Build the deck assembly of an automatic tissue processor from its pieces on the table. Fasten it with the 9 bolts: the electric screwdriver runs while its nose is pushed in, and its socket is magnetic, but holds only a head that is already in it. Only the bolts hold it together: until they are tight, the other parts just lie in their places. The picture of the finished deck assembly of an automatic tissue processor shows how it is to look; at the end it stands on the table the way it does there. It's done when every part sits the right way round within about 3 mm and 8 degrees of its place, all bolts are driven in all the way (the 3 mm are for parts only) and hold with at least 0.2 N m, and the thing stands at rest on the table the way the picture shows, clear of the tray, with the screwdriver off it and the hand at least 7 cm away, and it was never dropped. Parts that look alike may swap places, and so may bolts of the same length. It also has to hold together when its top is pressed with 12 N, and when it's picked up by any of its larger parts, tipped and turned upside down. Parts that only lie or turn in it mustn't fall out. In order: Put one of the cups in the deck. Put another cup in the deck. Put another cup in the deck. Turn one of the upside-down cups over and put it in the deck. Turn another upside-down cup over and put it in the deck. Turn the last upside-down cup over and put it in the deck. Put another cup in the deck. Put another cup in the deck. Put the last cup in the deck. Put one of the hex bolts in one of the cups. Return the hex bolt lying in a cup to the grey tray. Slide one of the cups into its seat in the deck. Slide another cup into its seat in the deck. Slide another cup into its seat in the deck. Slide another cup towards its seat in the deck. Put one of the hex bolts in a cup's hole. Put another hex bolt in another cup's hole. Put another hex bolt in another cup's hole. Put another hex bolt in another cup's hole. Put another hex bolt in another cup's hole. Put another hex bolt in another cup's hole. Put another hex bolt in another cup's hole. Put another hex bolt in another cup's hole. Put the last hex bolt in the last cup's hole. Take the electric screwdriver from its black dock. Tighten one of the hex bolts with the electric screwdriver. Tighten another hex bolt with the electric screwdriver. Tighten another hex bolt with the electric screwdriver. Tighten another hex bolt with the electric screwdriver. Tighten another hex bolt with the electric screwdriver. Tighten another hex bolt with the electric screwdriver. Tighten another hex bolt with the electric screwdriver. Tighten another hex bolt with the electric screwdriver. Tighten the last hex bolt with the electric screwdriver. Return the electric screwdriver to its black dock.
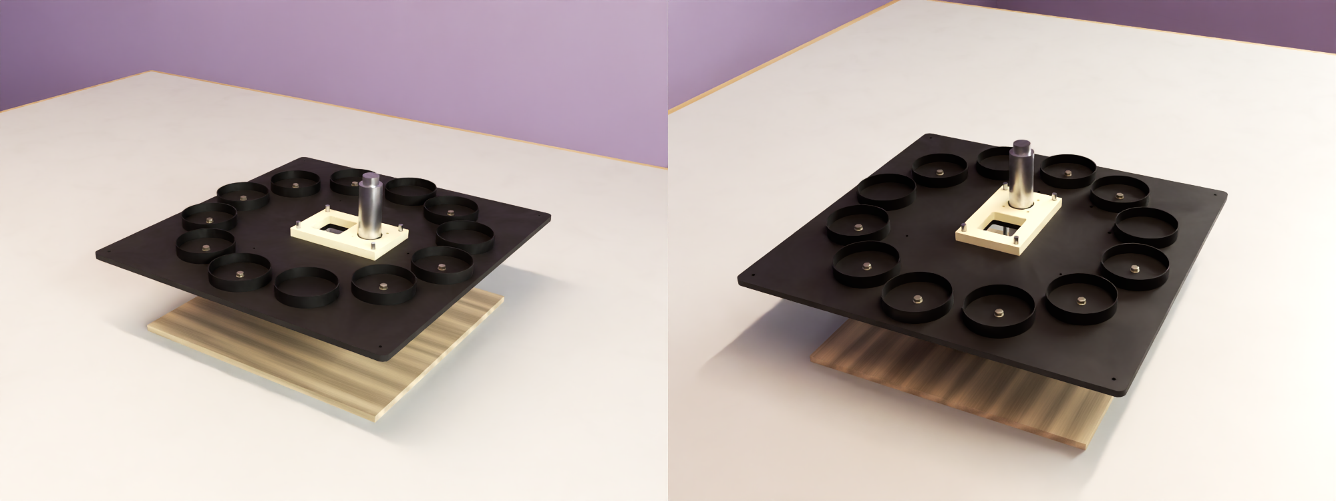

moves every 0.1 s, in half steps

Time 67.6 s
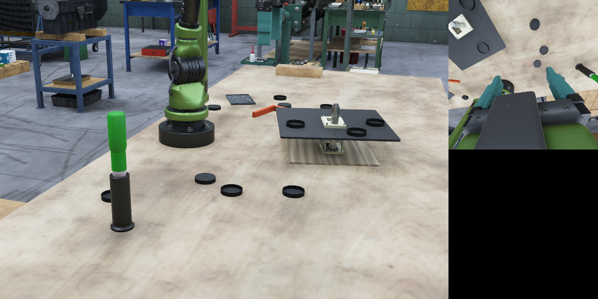C519 R528540560499600500470500405094e482493622

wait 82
R501500497
R506506492500496500500
R511514483500490500474
R517528471500482500500
R522546461500476500500
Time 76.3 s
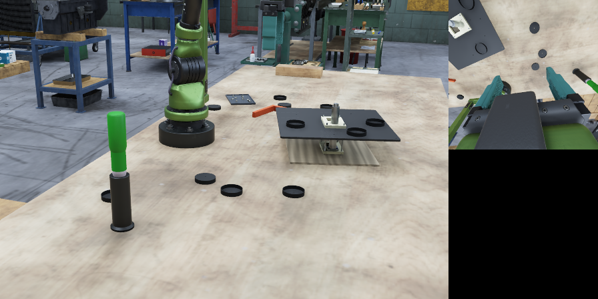C519 R530543556499600500477500403094e484494618

R524566458500476500500
R524578458500476500500
R522586465499478498500
R517590471499480498500
R516592471500484500500
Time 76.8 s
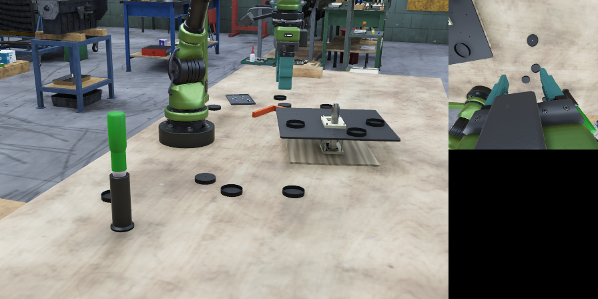C519 R536565546499600501499501400068e491498608

R516592471500486500500
R512592475499486498500
R511594475497486499500
R509596478498488501500
R509596478500488500500
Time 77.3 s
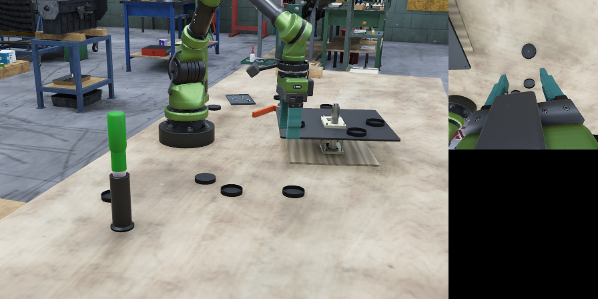C519 R539589540499600500511500401068e498505597

R508594480499490498500
R509592482499490498500
R508580487500492500500
R507564489498494501500
R506542494
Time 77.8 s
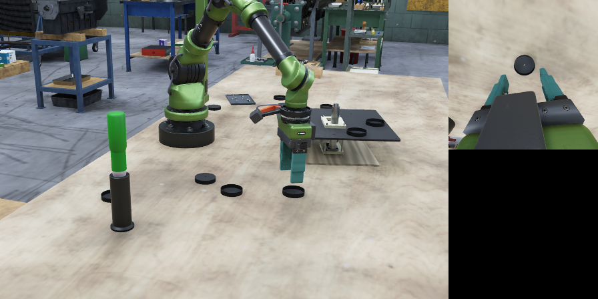C519 R541615535499600500521501402068e504515587

R504524499500498500500
R502510499
hold
hold
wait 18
R500504500
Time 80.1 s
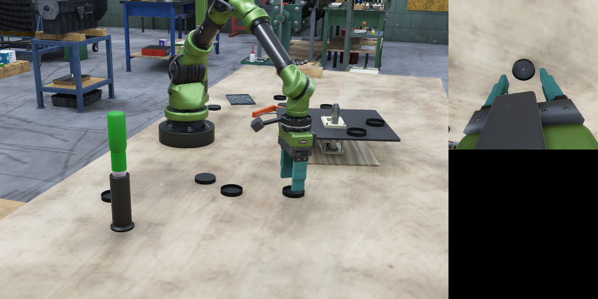C519 R542618534499600500522501402068e505516586

R500512500
R502520499499500498500
R504520499
R503518501
R501514502
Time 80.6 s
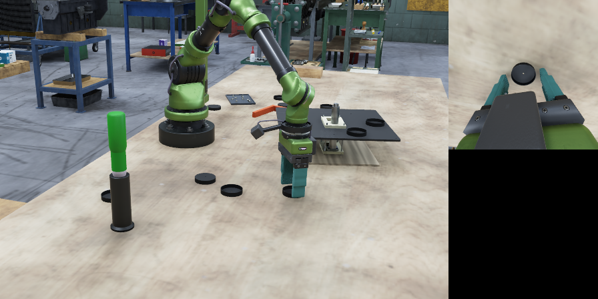C519 R542622534500600500522500402068e506518584

R500510500
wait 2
R500500500500500500460
R500500500500500500460
R500500500500500500460
hold
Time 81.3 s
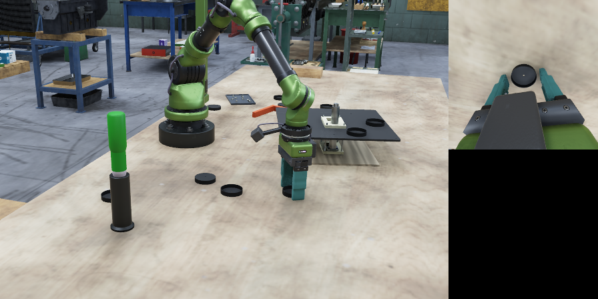C519 R542624534500600500522500402060e506519584

R500500500500500500460
R500500500500500500490
R500500500500500500490
R500500500500500500490
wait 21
R500498500
R500494500
R500488500
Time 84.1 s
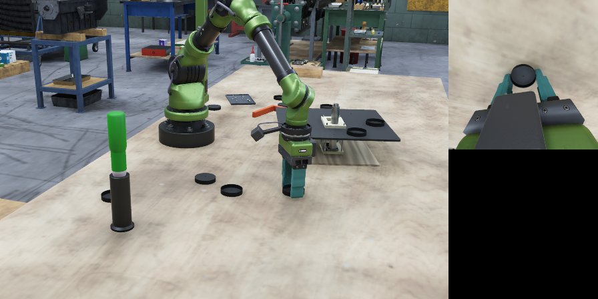C519 R542623534500600500522500402051e506518584

R501482502
R506476504500498500500
R515470512500496500500
R529462524500494500500
R543454534500490500500
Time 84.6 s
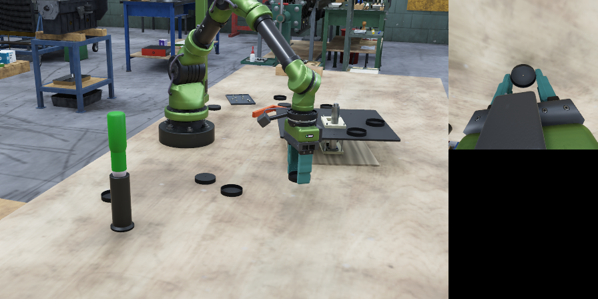C519 R546615537500600500525500403051e505515588

R555452544500488500500
R563452554501486502500
R567454559501484502500
R565458560502482499500
R566462564502482499500
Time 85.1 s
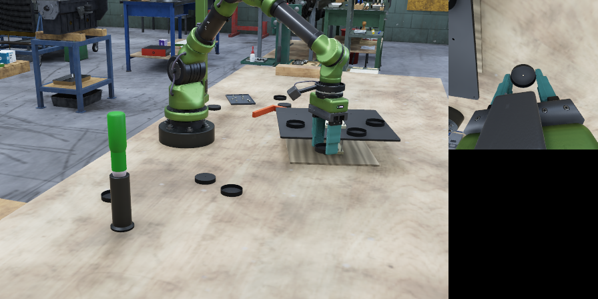C519 R564602553500600500540500408051e509511596

R570466567500482500500
R570476569500484500500
R568482570500484500500
R567486572499482498500
R566490575499482498500
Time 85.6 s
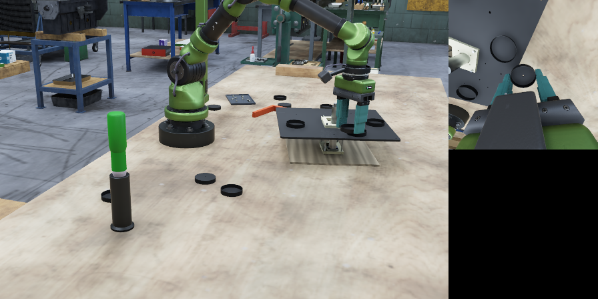C519 R584596573500600500554500416051e517512603

R565498577502482499500
R563504578502482499500
R556510572500484500500
R548516560500486500500
R536520543500490500500
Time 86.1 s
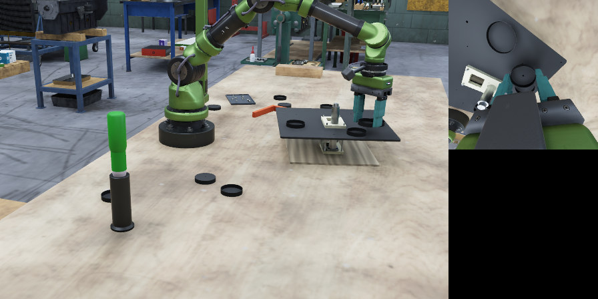C519 R599598592499600500566501425051e526517609

R522520528499494498500
R512518515
R503516503
R502512499
R502508499
